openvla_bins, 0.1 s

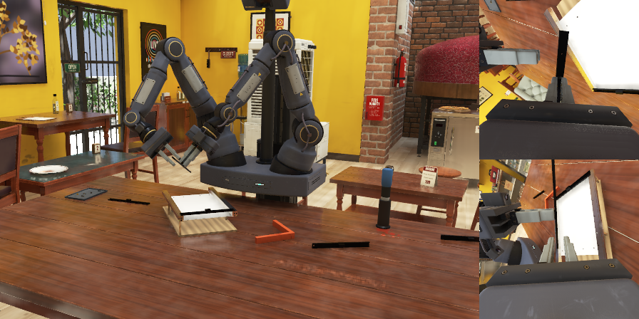R -231 2 1659, 71 64 -28, -69 71 -12, 18. L -189 8 1602, -63 77 -9, 75 58 -32, 7. Base. Camera 535, 2 -98 -20

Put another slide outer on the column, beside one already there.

121 130 133 128 118 135 50 128 130 132 127 137 124 0 128 128 128
